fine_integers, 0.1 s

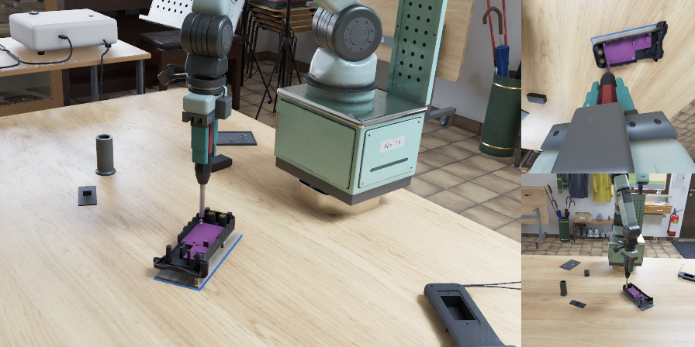R 368 -14 940, 0 0 -100, 85 53 0, 30. Camera 1019 914 1405, -59 -70 -40, -78 63 6
36794,-1438,94043,-15250,-27455,66,2955

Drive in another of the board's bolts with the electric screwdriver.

36816,-1549,93665,-15259,-27474,64,24
